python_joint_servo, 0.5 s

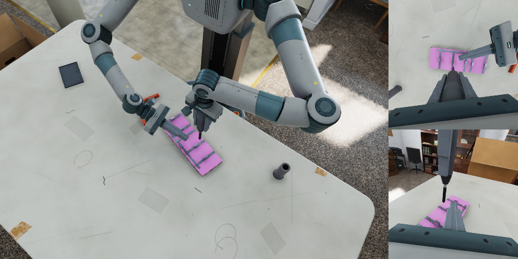R joints 59 17 -93 85 -50 28 -78, 515 207 90, -17 91 -37, 98 19 2, 0. L joints 74 54 -80 129 -99 94 -106, 468 253 182, 0 -1 -100, 0 -100 1, 37. Torso joints 741. Base. Camera 890 502 1056, -39 -26 -88, -60 80 3
right.servo_j([1.034, 0.289, -1.616, 1.476, -0.872, 0.489, -1.369])
right.gripper.move(0.000)
left.servo_j([1.297, 0.941, -1.393, 2.249, -1.724, 1.633, -1.855])
left.gripper.move(0.037)
torso.move(0.741)
base.move(0.000, 0.000, 0.000)

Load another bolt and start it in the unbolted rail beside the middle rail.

right.servo_j([1.126, 0.156, -1.769, 1.401, -0.943, 0.478, -1.236])
left.servo_j([1.276, 0.959, -1.439, 2.252, -1.770, 1.590, -1.864])
left.gripper.move(0.000)
torso.move(0.738)
